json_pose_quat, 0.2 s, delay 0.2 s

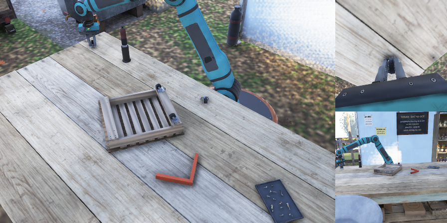R 373 -757 19, 0 1 -100, 78 -63 -1, 19. Base. Camera 1161 638 889, -52 -52 -68, -69 72 -1
{"arm": {"position": [0.373, -0.757, 0.019], "rotation": [0.005, -0.903, -0.430, -0.001], "gripper": 0.019}, "base": [0.000, 0.000, 0.000]}

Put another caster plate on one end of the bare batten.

{"arm": {"position": [0.395, -0.718, 0.055], "rotation": [0.003, -0.864, -0.503, -0.001], "gripper": 0.011}}
